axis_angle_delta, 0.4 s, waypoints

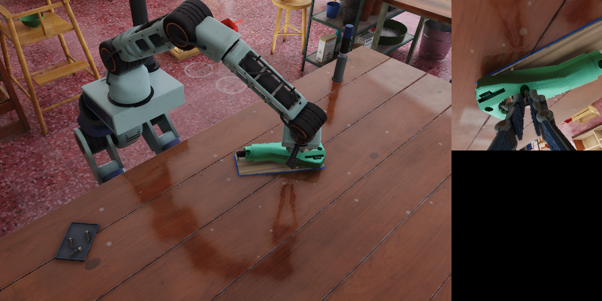R 523 258 95, -39 43 -82, -74 -67 0, 11. Base. Camera 1043 -471 880, -56 49 -68, 66 75 0

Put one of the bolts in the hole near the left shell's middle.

position: 0.1 0.1 -0.4; rotation: 0.76 -0.65 -0.01 0.5; gripper: 0.6
